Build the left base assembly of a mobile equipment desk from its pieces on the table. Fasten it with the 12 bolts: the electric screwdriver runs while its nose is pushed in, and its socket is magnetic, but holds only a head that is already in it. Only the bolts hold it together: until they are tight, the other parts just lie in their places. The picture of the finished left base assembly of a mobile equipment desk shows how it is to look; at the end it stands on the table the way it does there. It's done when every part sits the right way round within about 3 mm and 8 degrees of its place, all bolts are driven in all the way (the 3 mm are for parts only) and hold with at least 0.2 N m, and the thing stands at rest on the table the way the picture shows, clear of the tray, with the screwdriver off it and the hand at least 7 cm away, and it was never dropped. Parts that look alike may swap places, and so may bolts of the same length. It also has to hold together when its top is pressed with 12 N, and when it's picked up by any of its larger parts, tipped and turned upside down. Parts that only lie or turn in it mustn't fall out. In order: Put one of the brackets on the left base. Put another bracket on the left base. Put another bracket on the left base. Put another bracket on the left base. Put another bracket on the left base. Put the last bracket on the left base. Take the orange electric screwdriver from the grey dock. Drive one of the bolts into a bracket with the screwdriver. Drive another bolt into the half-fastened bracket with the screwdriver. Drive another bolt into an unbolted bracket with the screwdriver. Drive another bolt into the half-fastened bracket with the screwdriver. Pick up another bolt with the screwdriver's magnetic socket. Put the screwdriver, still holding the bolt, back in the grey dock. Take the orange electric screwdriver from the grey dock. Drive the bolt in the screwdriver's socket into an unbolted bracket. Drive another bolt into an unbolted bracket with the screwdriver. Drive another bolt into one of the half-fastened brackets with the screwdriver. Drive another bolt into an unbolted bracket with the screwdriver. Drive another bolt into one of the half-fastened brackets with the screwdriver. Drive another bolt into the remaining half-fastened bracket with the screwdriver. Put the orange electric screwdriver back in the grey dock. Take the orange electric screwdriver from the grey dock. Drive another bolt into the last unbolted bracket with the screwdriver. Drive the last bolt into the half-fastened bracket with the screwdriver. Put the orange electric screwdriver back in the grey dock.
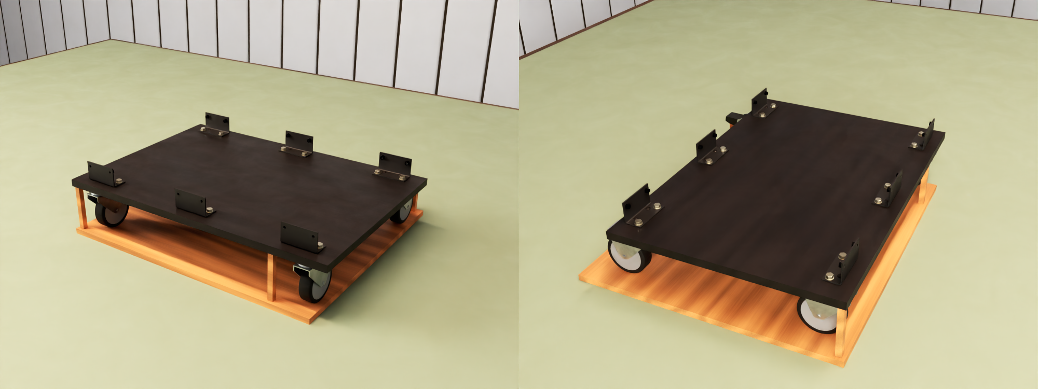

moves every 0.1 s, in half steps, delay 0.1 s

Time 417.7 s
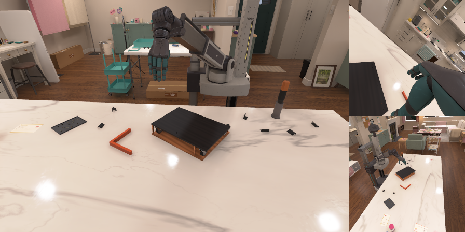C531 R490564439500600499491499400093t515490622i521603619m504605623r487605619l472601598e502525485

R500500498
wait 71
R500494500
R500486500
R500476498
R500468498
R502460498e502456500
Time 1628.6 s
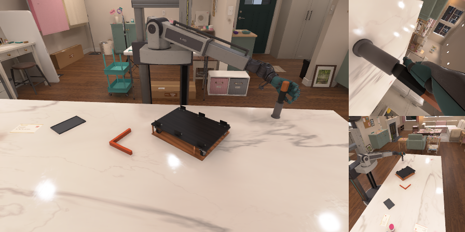C531 R642608469470528409595510471000t563596579i523588610m505592616r486587611l467576596e608580532

R509500504
R519498512t501500501
R534498521t501500500
R548498530
R560500540
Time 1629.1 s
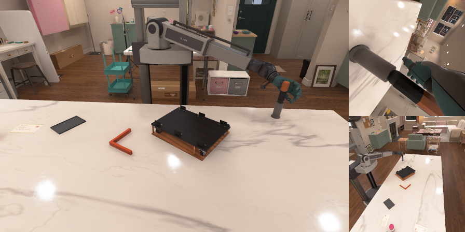C531 R647608472470528409595510472000t565595580i523588610m505592616r486587611l467576596e612580534

R566498545
R566496545
R550498532
R531500520
R512500508
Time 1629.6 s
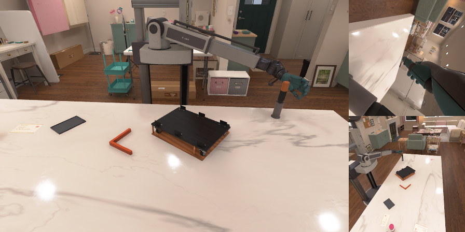C531 R664608483470528409595510471000t565596580i523588610m505592616r486587611l467576596e628580543

R502498502500500498500
hold
R498498498500500500500
hold
hold
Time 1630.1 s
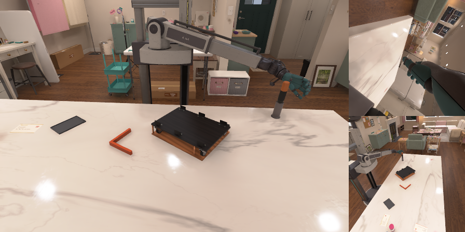C531 R666608485470528409595510471000t565596580i523588610m505592616r486587611l467576596e630581544

hold
hold
hold
hold
hold
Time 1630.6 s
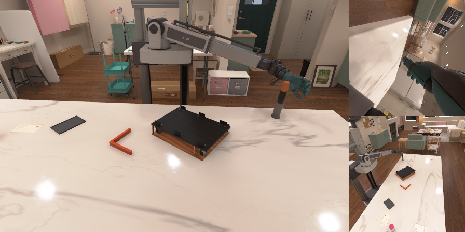C531 R666608485470528409595510471000t565596580i523588610m505592616r486587611l467576596e630581544

done
